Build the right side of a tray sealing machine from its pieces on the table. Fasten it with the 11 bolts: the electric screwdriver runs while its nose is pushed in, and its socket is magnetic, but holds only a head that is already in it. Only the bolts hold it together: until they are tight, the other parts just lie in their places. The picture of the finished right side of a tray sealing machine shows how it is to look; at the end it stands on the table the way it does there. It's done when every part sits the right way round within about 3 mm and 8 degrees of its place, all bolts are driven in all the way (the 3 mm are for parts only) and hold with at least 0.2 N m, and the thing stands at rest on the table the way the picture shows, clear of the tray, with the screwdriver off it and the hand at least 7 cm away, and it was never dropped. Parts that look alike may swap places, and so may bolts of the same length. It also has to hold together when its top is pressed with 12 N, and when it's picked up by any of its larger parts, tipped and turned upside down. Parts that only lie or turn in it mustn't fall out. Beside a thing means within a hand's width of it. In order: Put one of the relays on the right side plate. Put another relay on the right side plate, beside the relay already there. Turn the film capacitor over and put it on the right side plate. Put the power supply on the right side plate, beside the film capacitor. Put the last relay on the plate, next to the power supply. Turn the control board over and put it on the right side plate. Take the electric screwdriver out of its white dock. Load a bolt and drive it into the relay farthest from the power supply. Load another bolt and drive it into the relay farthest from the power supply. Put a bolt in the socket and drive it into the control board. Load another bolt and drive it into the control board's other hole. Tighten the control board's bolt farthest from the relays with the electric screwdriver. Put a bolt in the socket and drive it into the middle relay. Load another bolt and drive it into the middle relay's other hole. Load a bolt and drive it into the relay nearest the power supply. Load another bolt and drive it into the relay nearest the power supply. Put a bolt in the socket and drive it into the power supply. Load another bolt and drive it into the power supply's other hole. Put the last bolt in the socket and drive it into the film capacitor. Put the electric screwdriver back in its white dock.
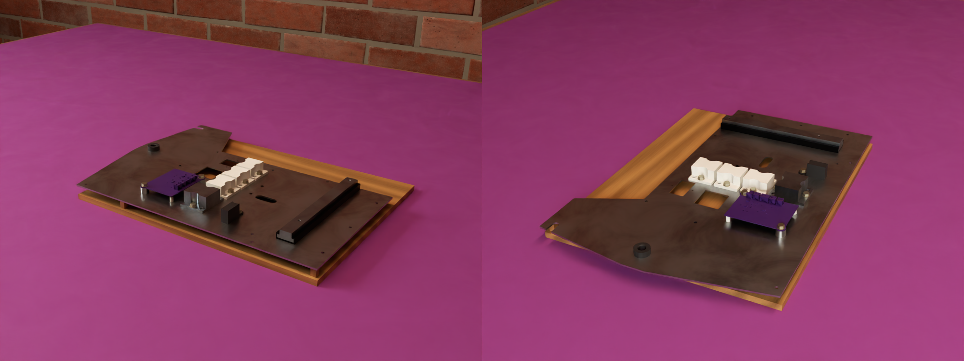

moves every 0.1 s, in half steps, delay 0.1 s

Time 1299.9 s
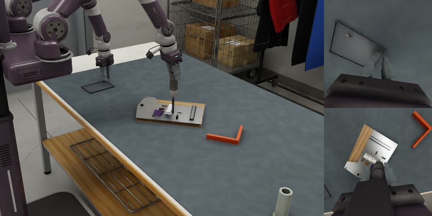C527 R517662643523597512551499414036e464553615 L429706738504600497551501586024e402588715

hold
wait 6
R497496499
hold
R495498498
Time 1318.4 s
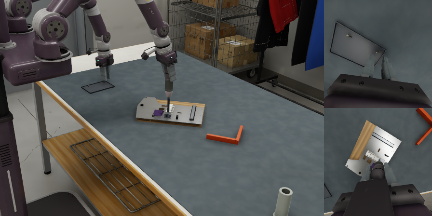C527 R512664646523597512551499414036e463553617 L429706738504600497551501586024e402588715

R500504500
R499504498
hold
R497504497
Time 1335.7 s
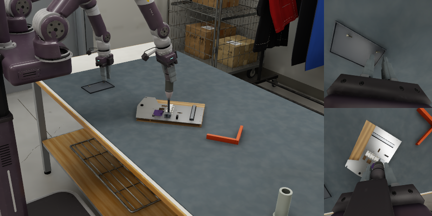C527 R512665646523597512551499414036e463554617 L429706738504600497551501586024e402588715

hold
hold
R497508497
hold
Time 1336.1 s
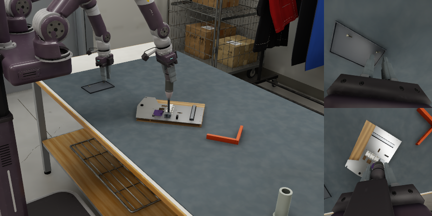C527 R512665646523597512551499414036e463554617 L429706738504600497551501586024e402588715

hold
R499506498
hold
hold
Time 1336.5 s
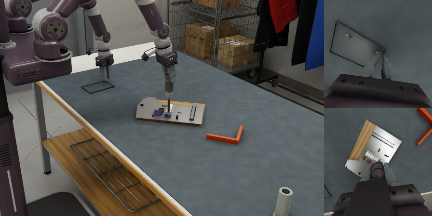C527 R512665646523597512551499414036e463554617 L429706738504600497551501586024e402588715

hold
hold
hold
Re495514498
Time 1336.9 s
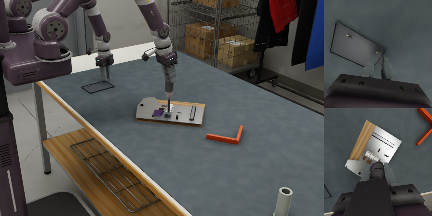C527 R512665646523597512551499414036e463554617 L429706738504600497551501586024e402588715

R497506499 L499500498500500500497
L497502499500490500508
L496504502500474500500
L495508503500468500500
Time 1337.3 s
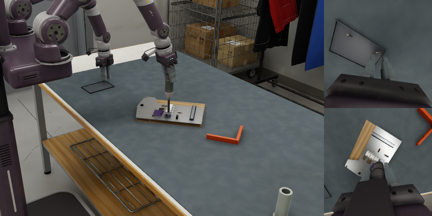C527 R512665645523597512551499414036e462555617 L428706738504600497543501590022e402589715

L494508501500480500500
R497508499 L493508499
L493508499
L497508499
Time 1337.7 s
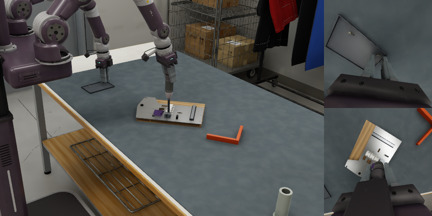C527 R512665646523597512551499414036e462555617 L427709739504600497534501594022e401590716

L499510498502500499503
L499510498
L500508500
L500498500500500500497
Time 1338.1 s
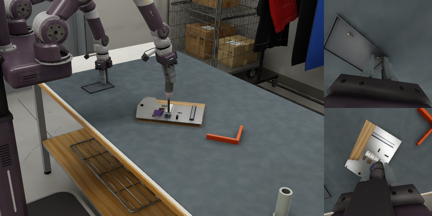C527 R512665645523597512551499414036e462555617 L427710739505600498534500594024e401591716

hold
hold
hold
hold
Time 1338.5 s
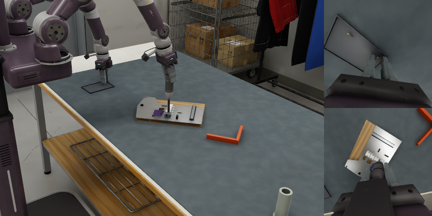C527 R512665646523597512551499414036e462555617 L427710739505600498534500594021e401591716

hold
L500498500500502500497
hold
L500498500500500500500
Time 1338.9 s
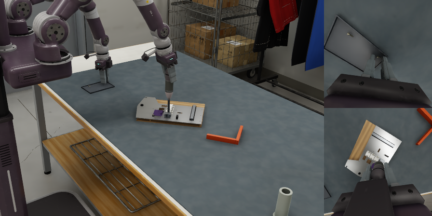C527 R512665646523597512551499414036e462555617 L427710739505600498535500594018e401591716

L499500498500500500497
L500500500500500500500
L500498500500500500497
hold
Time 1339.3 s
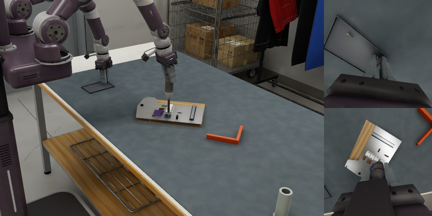C527 R512665646523597512551499414036e462555617 L427710739505600498535500594012e401591716

L499498498500500500497
hold
L499498498500500500497
hold
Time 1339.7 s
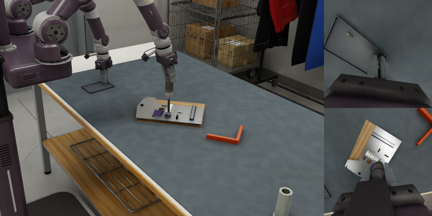C527 R512665646523597512551499414036e462555617 L427710739505600498535500594003e401591716

L499502498500500500497
hold
hold
L499500498500500500508
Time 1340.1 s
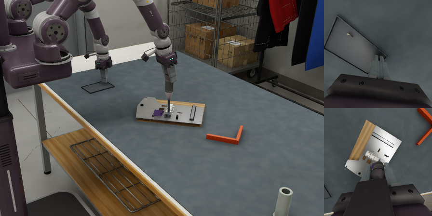C527 R512665646523597512551499414036e462555617 L427710739505600498535500594002e401591716

hold
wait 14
L500498500
L501490497
L499482494
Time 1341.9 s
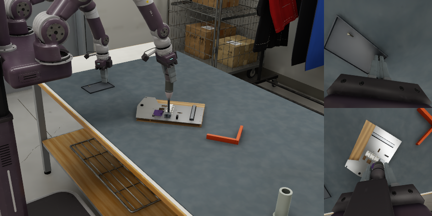C527 R512665646523597512551499414036e462555617 L427710739504600498535501594003e401591716

L497484479
L494490468
L492498464
L495502469
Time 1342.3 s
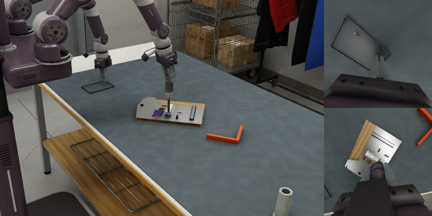C527 R512665646523597512551499414036e462555617 L426707735505600498535500594003e402587714

L498506481
L498510492
L499510498
L500508500500500500515
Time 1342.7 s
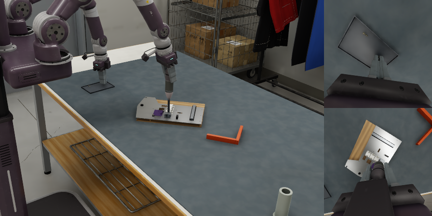C527 R512665646523597512551499414036e462555617 L425709730504600498535501594003e403587712

L500504500500500500506
L500496500500500500497
L504486498
L507478497
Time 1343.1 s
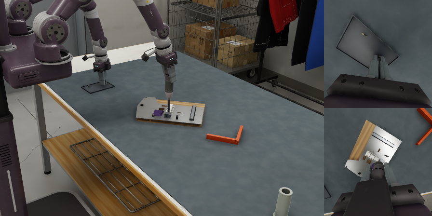C527 R512665646523597512551499414036e462555617 L426709731504600498535501594009e403588713

L509476496500500500497
L508480494
L505490496500500500497
hold
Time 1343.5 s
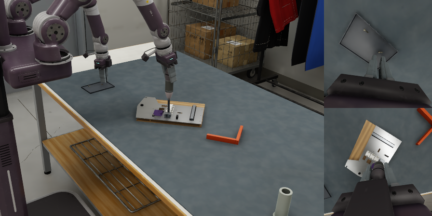C527 R512665646523597512551499414036e462555617 L427705730504600498535501594012e404584711

L499498498
hold
hold
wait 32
L500498500500500500505
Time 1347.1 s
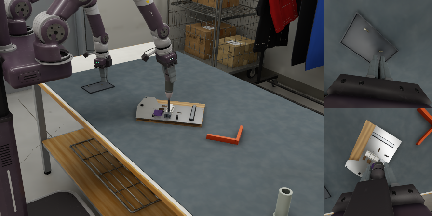C527 R512665646523597512551499414036e462555617 L428705730504600498535501594008e404584711

L500500500500496500500
L501502502500492500508
L503502503500488500500
L503502503500486500503
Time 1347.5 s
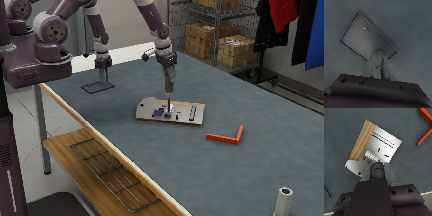C527 R512665646523597512551499414036e462555617 L428705730504600498529501596021e404585711

L503502501502486499500
L502500499502490499500
hold
L500498500500498500500
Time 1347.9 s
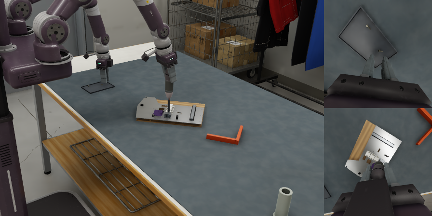C527 R512665646523597512551499414036e462555617 L429706731505600499522500597024e404585711

hold
hold
hold
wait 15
L497500499500496500500
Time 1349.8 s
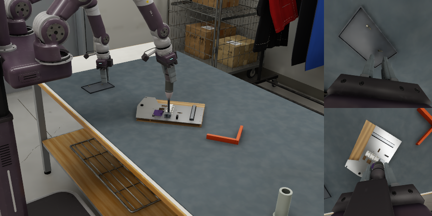C527 R512665646523597512551499414036e462555617 L429706731505600499522500598024e404585711

L498498501500488500500
L497498503500478500500
L497498503500468500500
L495500504499460503500
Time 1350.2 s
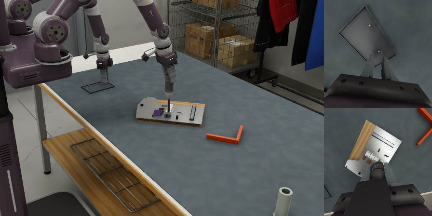C527 R512665646523597512551499414036e462555617 L428706731505600499510500600024e404585711

L495500504499458503500
L497498503500458500500
L497498503500456500500
L496498506500458500500
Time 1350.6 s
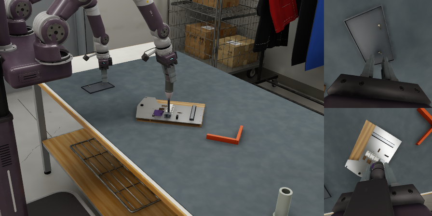C527 R512665646523597512551499414036e462555617 L427706732504600500477501597024e404585712

L496498506500458500500
L495498504500458500500
L495500504501458502500
L496500506503458501500
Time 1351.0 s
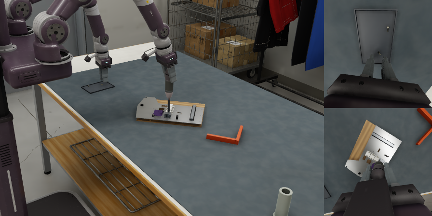C527 R512665646523597512551499414036e462555617 L426706734503600501447500585024e404585712

L498498505502458499500
L497498503502458499500
L496498506500458500500
L496498506499460498500
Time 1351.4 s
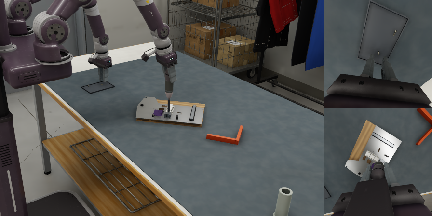C527 R512665646523597512551499414036e462555617 L426706735502600504423499564024e404585712

L497498503502464499500
L496498502502470499500
L498498501500480500500
L498498501500488500500
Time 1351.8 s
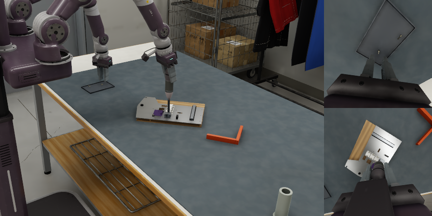C527 R512665646523597512551499414036e462555617 L425706736502600504409500542024e403585713

hold
hold
L499500498
hold
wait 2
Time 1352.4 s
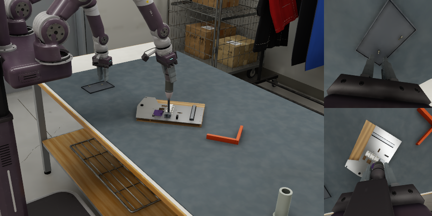C527 R512665646523597512551499414036e462555617 L425706736501600504408499539024e403585713

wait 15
L499498498500500500486
L499502498500498500500
L498506496500496500500
L498508496500494500500
L498510496500494500500
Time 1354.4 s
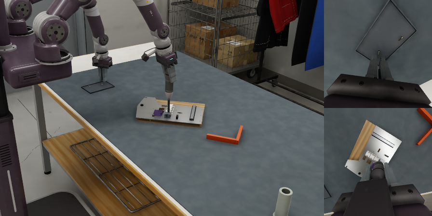C527 R512665646523597512551499414036e462555617 L425707736501600504407499537010e403586713

L497510495500494500500
L497510495500494500500
L499510498502496499503
L499508498
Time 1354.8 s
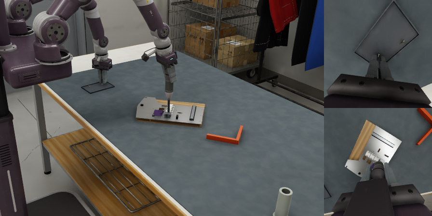C527 R512665646523597512551499414036e462555617 L425709735501600504406499533010e404588713

L499508498500500500496
L500508500
hold
L499498498
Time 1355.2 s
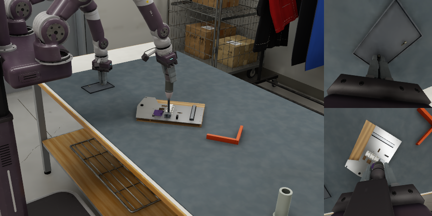C527 R512665645523597512551499414036e462555617 L425711735501600505405499532008e404590713

hold
hold
hold
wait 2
L500500500500500500491
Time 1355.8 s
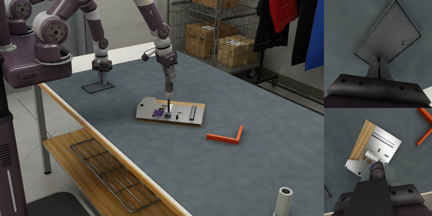C527 R512665646523597512551499414036e462555617 L425711735501600505405499532008e404590713

hold
hold
hold
hold
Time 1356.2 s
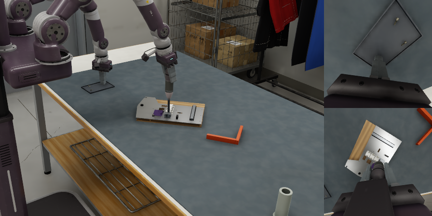C527 R512665646523597512551499414036e462555617 L425711735501600505405499532000e404590713

hold
hold
hold
hold
